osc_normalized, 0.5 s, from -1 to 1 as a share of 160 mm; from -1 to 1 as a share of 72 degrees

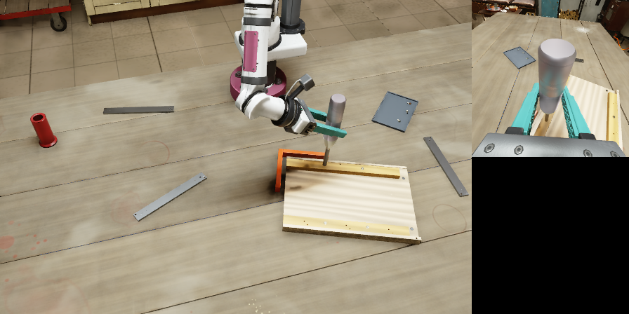R 354 80 915, 0 86 -51, 100 0 0, 36. Camera 1045 -352 1668, -65 18 -74, 26 97 0

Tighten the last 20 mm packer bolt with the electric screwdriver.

[0.000, 0.001, -0.002, 0.000, 0.000, 0.000, 1.00]
